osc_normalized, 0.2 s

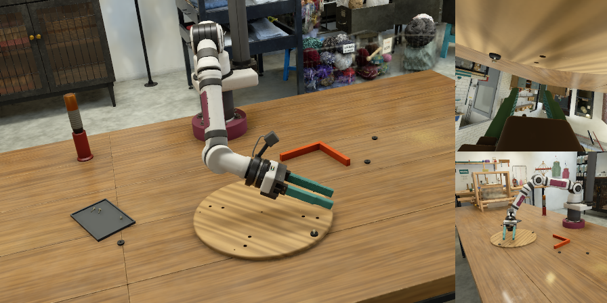R 578 93 64, 43 82 -37, -90 44 -8, 42. Camera 1395 -280 634, -88 19 -45, 25 96 -10

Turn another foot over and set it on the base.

[-0.170, 0.222, 0.032, -0.005, 0.032, 0.157, -0.05]
